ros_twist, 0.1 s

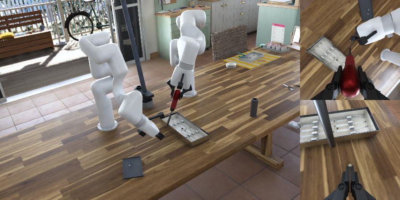R 432 -189 62, 16 62 -77, 97 -26 0, 2. L 446 -68 276, -15 -28 -95, -67 -68 30, 35. Camera 1476 -857 920, -76 46 -46, 55 83 -8

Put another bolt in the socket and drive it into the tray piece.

right_twist: {linear: {x: 0.000, y: -0.001, z: 0.000}, angular: {x: 0.00, y: 0.00, z: 0.00}}
right_gripper: {position: 0.000}
left_twist: {linear: {x: 0.023, y: -0.034, z: -0.019}, angular: {x: -0.04, y: -0.03, z: 0.45}}
left_gripper: {position: 0.000}
